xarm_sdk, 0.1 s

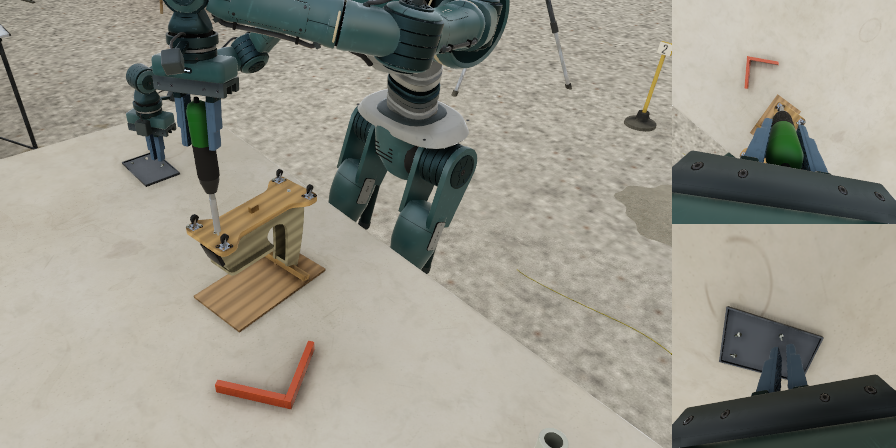R 463 -401 44, 1 0 -100, -55 83 -1, 9. L 591 200 390, 11 9 -99, 56 -83 -1, 34. Base. Camera 899 927 800, -49 -64 -60, -79 61 0
right.set_servo_cartesian([462.8, -401.3, 44.2, -179.6, 0.6, -146.5])
right.set_gripper_position(71)
left.set_servo_cartesian([591.4, 200.0, 389.8, -179.2, -8.0, 33.7])
left.set_gripper_position(260)
base.move(0.0, 0.0, 0.0)

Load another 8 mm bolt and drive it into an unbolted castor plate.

right.set_servo_cartesian([461.2, -403.7, 30.2, -180.2, -0.7, -148.0])
right.set_gripper_position(74)
left.set_servo_cartesian([590.8, 199.9, 391.3, -179.2, -7.9, 33.8])
left.set_gripper_position(0)
base.move(0.0, 0.2, 0.0)
